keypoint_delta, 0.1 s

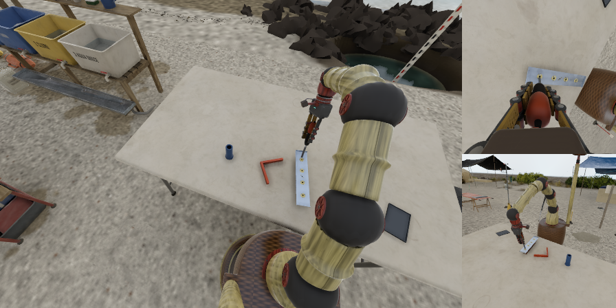R 388 694 530, -8 92 -38, 9 -37 -92, 31. Base. Camera 869, 0 85 53, 100 0 0

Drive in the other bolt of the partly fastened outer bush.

R501490476502499509506518537 B500500500
